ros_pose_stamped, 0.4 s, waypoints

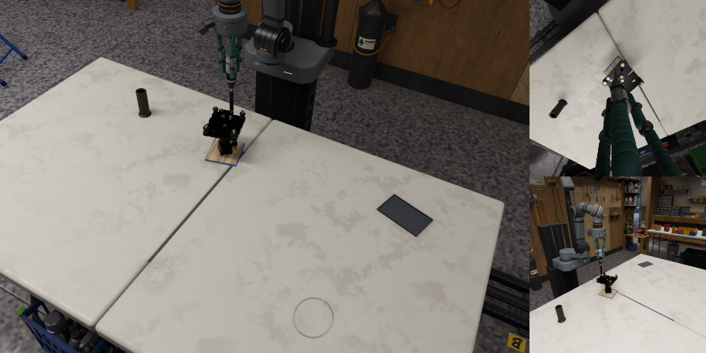R 447 26 304, 0 0 -100, -14 99 0, 32. Base. Camera 1547 648 1098, -65 -29 -71, -44 90 4
pose: {position: {x: 0.4466, y: 0.0258, z: 0.3038}, orientation: {x: 0.072, y: -0.997, z: -0.002, w: 0.002}}
gripper: {position: 0.0323}
base: {forward: 0.0000, left: 0.0000, turn_left: 0.000}

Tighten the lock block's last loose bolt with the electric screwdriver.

pose: {position: {x: 0.4455, y: 0.0265, z: 0.2995}, orientation: {x: 0.072, y: -0.997, z: -0.003, w: 0.001}}
gripper: {position: 0.0005}
base: {forward: 0.0000, left: 0.0002, turn_left: 0.000}
